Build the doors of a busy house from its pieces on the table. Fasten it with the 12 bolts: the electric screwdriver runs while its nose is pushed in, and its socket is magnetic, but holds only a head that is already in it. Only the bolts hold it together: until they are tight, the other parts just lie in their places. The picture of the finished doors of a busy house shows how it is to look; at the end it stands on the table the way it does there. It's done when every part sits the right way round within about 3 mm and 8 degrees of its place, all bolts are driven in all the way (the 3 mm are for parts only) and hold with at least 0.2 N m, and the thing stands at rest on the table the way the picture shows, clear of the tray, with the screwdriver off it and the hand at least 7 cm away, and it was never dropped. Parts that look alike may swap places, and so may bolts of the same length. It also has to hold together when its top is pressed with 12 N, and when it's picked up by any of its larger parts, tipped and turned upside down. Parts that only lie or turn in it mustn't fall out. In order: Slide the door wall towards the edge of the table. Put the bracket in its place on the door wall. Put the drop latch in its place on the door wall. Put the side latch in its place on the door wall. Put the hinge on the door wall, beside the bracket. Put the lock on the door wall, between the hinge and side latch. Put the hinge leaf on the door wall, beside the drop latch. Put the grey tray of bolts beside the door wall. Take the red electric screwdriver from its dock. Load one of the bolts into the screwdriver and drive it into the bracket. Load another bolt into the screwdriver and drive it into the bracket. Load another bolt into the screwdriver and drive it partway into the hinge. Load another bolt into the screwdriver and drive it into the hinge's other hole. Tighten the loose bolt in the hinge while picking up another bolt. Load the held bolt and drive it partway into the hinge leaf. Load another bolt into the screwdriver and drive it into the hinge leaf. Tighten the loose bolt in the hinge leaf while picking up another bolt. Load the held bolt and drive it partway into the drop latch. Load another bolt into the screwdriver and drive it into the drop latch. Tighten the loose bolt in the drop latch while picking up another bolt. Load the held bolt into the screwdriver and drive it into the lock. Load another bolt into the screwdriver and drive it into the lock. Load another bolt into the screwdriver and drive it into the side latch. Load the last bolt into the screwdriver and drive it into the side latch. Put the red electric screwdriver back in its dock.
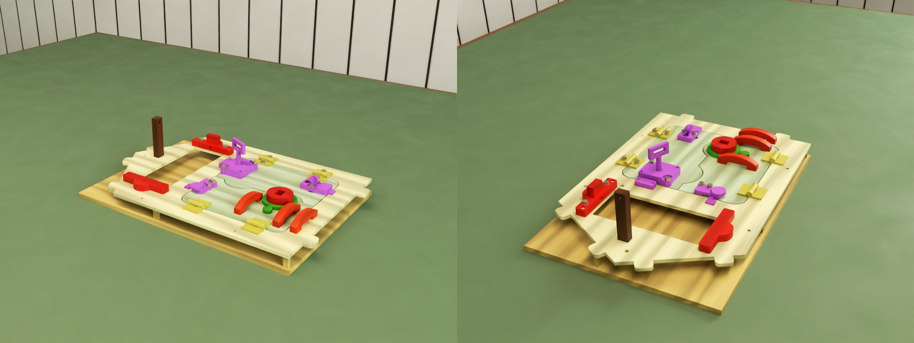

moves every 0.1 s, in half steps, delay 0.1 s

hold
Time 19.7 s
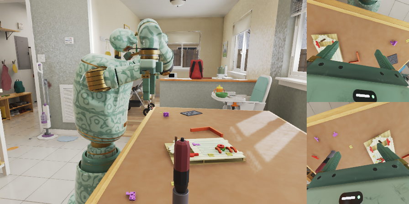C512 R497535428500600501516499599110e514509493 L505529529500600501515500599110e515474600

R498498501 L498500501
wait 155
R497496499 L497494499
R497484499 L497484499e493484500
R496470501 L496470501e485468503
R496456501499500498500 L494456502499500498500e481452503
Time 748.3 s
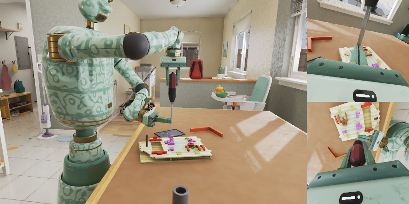C512 R524531486499600498401499489034e485491427 L524576486594507467467500406002e484550572

L498496501499500498514
hold
hold
L498502501
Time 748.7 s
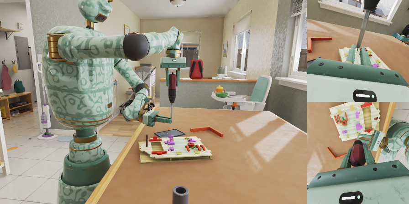C512 R524532486499600498401499489034e485491427 L524575486594507467467500406016e484549572

R498494501
R498488501 L494502502
R502482499 L491500504498500501500
R509478496 L486498507495498503500
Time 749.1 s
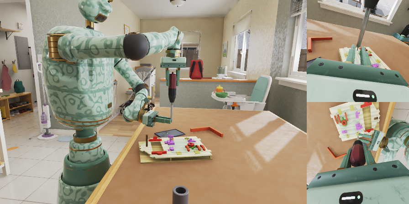C512 R525531486499600498401499489034e485491427 L523576486594507467467499406016e483550573

R523482492 L481498511488496511500
R548496485 L484504516472490523500
R569514478 L493506522457482536500
R580530475 L500508524442474546500e467524515
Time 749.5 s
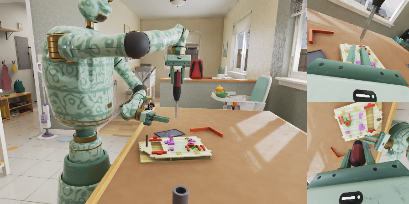C512 R532530484499600498401499489034e486490429 L520576489594514470473483405016e481552575

R580540475501500497500 L503510527434468552500
R563552479 L503510527431462551500
R540560485 L503508527431456548500
R519562492e498548516 L502508525432452546500
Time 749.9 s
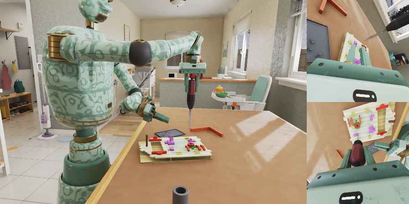C512 R547541479499600499401499489034e488499438 L522578495590540482515433427016e469560577

R505558497 L502508525434448542500
R500546500 L502508525436444541500e442526467
R498526501 L501508523442446536500e454518464
R498510501 L499504513466464521500e503498486
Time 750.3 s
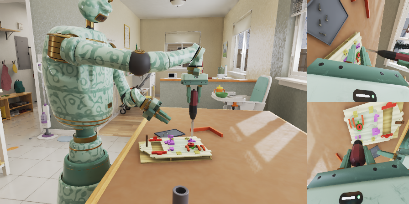C512 R548551478500600499401500489034e488505439 L522580499581558492553421471016e460564573

Le551480512
L500498500500498500500e576466524
Le578460523
Le577454518
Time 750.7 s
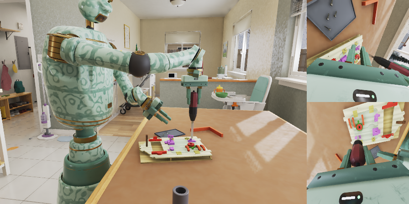C512 R548552478500600499401500489034e487506439 L522580500578562494560422485016e466561573

Le575448512
Le575442508
Le572438503
Le570432496
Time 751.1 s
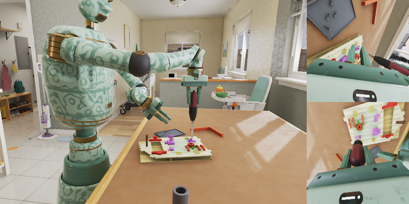C512 R548552478500600499401500489034e487506439 L522580500579562494560422485016e485548576

Le565426490
Le563420482
L498498501499498503493e557420477
L499502510482478512500e529454490
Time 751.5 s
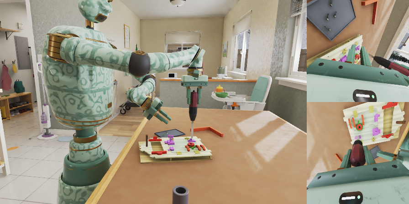C512 R548552478500600499401500489034e487506439 L522580500579562495560422485008e498532572

L499504517459452525500
L500506522446434531500e483528521
L501506523445426532500
L501504523448424530500
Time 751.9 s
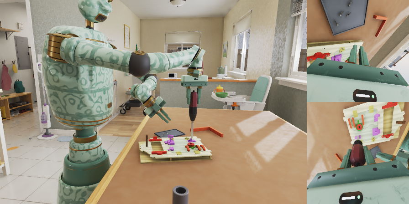C512 R548552478500600499401500489034e487506439 L523581504568574501570435529008e497533574

L500506522451422528500e480528513
L498506523455418526500
L499504520457416526500e486518507
L499504520461416524500e496506508
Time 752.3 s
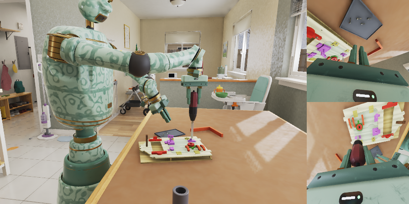C512 R548552478500600499401500489034e487506439 L523583509548587507547468582008e493539577

L499502520463414524500
L497502521468412524500
L496502519471410524500
L498502518475410524500
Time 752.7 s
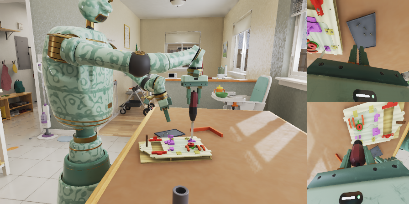C512 R548552478500600499401500489034e487506439 L523584513527596507491495599008e492541578

L498504518478408524500
L499508520481414522500
L501516523486422522500
L502532525490444517500
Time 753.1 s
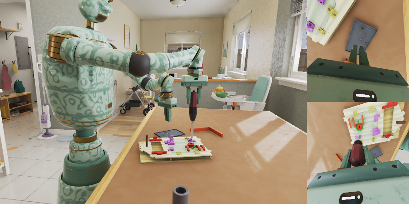C512 R548552478500600499401500489034e487506439 L523585517507600503434502575008e492541581

L504550524494466509500e472528512
L503560519498484504500
L502560511
L501546504
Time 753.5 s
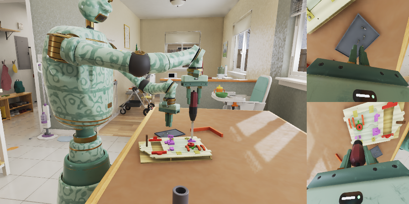C512 R548552478500600499401500489034e487506439 L524596521499600500418499557008e488545583

L500530500499502498500
L500514500
hold
hold
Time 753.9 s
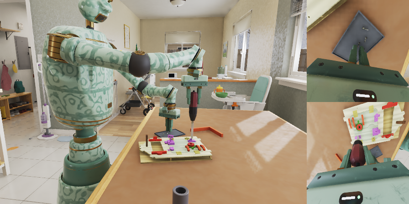C512 R548552478500600499401500489034e487506439 L524602522499600500419499558008e485547582

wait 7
R497498499
R496502501
R497504502
R498506501
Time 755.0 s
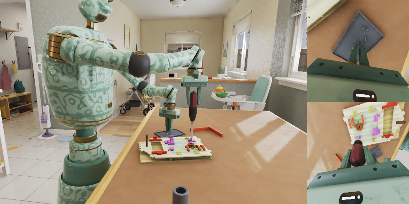C512 R548553478500600499401500489034e487507439 L524602522499600500419500558008e485547582

R498506501
R498506501
R498506501
R498504501
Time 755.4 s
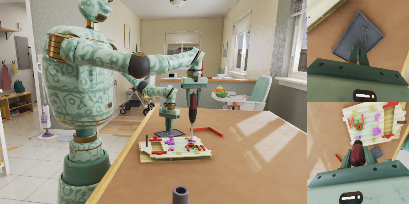C512 R548555478500600499401500489034e487508439 L524602521499600500419500558008e485547582

hold
R498496501
hold
hold
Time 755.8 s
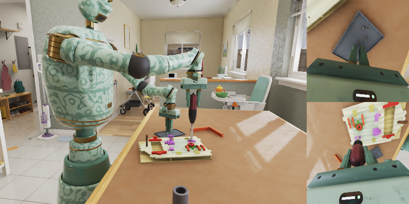C512 R548555478500600498401500489034e487508439 L524602521499600500419500558008e485547582

hold
hold
hold
hold
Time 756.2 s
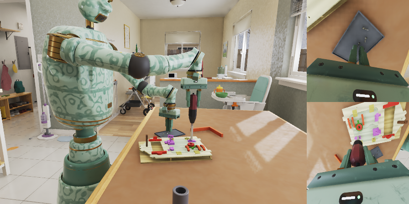C512 R548555478500600498401500489034e487508439 L524602521499600500419500558008e485547582

hold
hold
hold
hold
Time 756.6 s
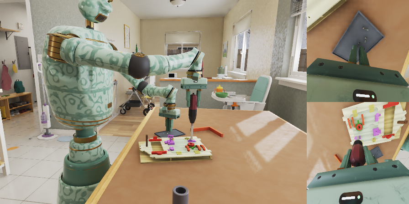C512 R548555478500600498401500489034e487508439 L524602521499600500419500558008e485547582

R499498498
R498498497
R499500496
hold
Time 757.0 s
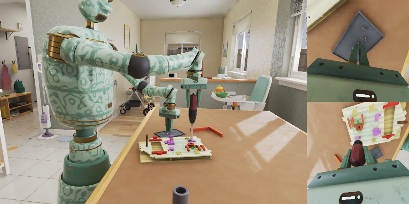C512 R548555478500600499401500489034e487508439 L524601522499600500419500558008e485547582

R500500500
R501500502
R499498503
hold
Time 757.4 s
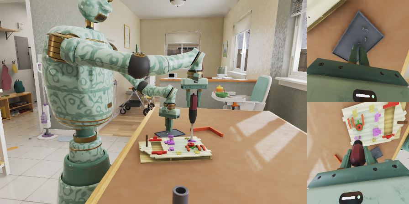C512 R548555478499600499401499489034e487508439 L524602522499600500419500558008e485547582

hold
R497498502
hold
R496498501
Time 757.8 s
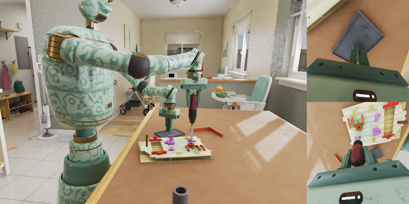C512 R548555478500600498401500489034e487508439 L524602521499600500419500558008e485547582

hold
R498498497
hold
R499498498
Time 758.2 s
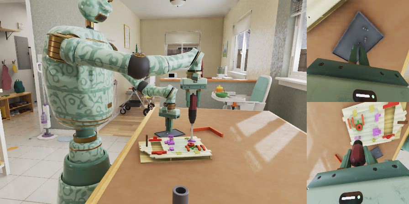C512 R548555478500600499401500489034e487508438 L524602522499600500419500558008e485547582

R500500500
R500498500
hold
R498498501
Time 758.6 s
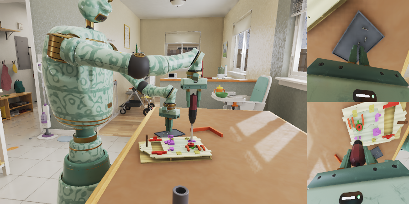C512 R548555478500600499401500489034e487508439 L524602522499600500419500558008e485547582

hold
hold
hold
hold
hold
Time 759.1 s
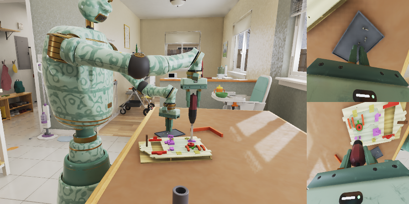C512 R548555478500600499401500489034e487508439 L524602522499600500419500558008e485547582

hold
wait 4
R500500500
R500504500
R500506500
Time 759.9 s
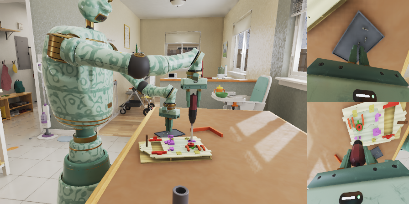C512 R548555478500600499401500489034e487508439 L524601522499600500419500558008e485547582

R497506499
R497506499
hold
R500506500
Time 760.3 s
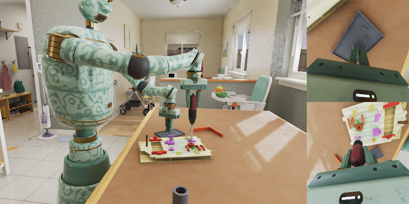C512 R548556478500600499401500489034e487509439 L524601522499600500419500558008e485547582

R500506500
R500508500
hold
hold
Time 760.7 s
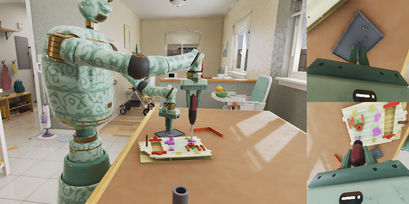C512 R548556478500600499401500489034e487509439 L524601522499600500419500558008e485547582

hold
R499506498
hold
hold
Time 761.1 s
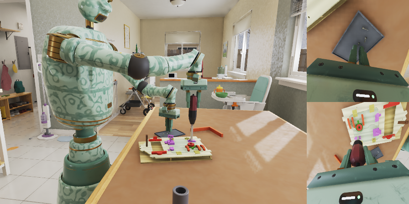C512 R548556478500600499401500489034e487509439 L524601522499600500419500558008e485547582

hold
hold
R498506501
R500508500
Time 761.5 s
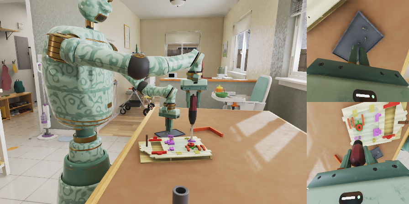C512 R548556478500600499401500489034e487509439 L524601522499600500419500558008e485547582

hold
hold
hold
R497508499
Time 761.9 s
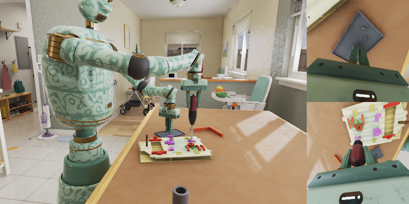C512 R548556478500600499401500489034e487509439 L524601522500600500419500558008e485547582

hold
hold
hold
hold
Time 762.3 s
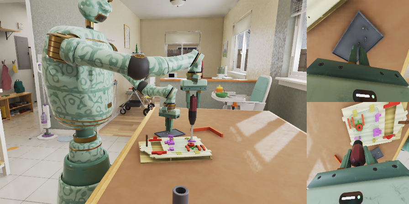C512 R548557478500600499401500489034e487509439 L524601522500600500419500558008e485547582

R500508500
hold
hold
R499508498
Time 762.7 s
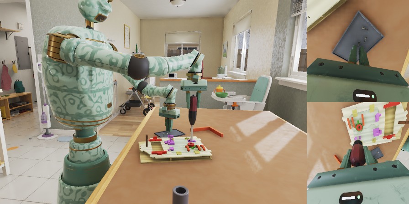C512 R548557478500600499401500489034e487509439 L524601522500600500419500558008e485547582

hold
hold
hold
R500508500
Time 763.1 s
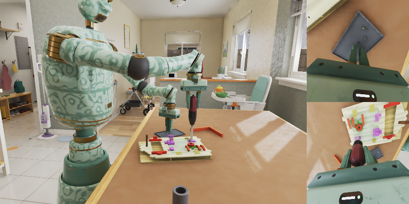C512 R548557478500600499401500489034e487509439 L524601522500600500419500558008e485547582

hold
hold
R497508499
hold
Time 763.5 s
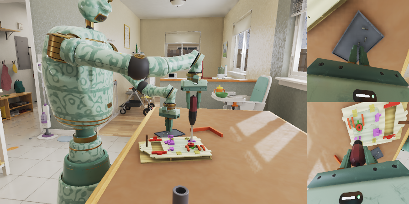C512 R548557478500600499401500489034e487509439 L524601522500600500419500558008e485547582

hold
R500508500
L500502500500502500500
L500504500500504500500
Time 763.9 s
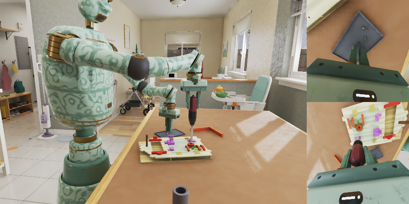C512 R548557478500600499401500489034e487509439 L524601522500600500419500558008e485547582

R499508498 L499506503500506500500
L501506502500506500500
L501508502502506499500
L501508502
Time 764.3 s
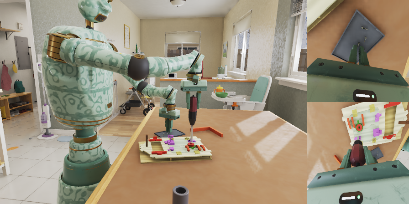C512 R548557478500600499401500489034e487509439 L524603522499600500421500561008e485548583

R500510500 L501510502
L500510500
L500508500
L500506500
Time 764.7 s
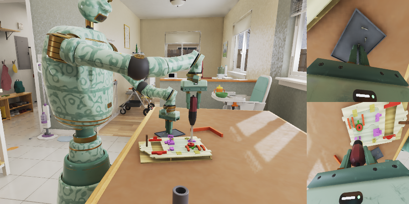C512 R548557478500600498401500489034e487509439 L524605522500600500422500562008e485548582

L500504500
L500500500
hold
hold
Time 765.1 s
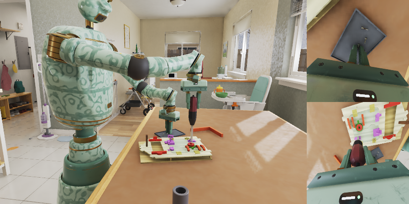C512 R548557478500600499401500489034e487509439 L524605522500600500422500562008e484548582

hold
hold
hold
L502500499500500500492
